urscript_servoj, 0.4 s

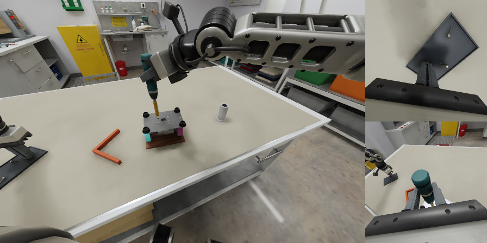R joints 106 12 -90 96 -96 35 26, 443 190 286, 30 81 -50, 94 -34 0, 30. L joints -31 127 -48 80 -7 41 146, 245 650 18, 0 0 -100, -44 90 0, 3. Torso joints 300. Base. Head 13 42. Camera 122 19 420, 73 17 -67, 22 -98 0
servoj([1.8553, 0.2076, -1.5693, 1.6751, -1.6741, 0.6041, 0.4505]) # right
rq_move(185) # right
servoj([-0.5344, 2.2161, -0.8359, 1.3996, -0.1301, 0.7200, 2.5395]) # left
rq_move(249) # left
set_torso([0.300])
set_base([0.000, 0.000, 0.0000])
set_head([0.2239, 0.7286])

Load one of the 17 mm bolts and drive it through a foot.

servoj([1.8559, 0.2084, -1.5689, 1.6763, -1.6754, 0.6036, 0.4519]) # right
rq_move(207) # right
servoj([-0.4686, 2.2747, -0.8877, 1.4165, -0.1161, 0.7744, 2.5301]) # left
rq_move(255) # left
set_base([0.000, 0.000, -0.0004])
set_head([0.2223, 0.7286])
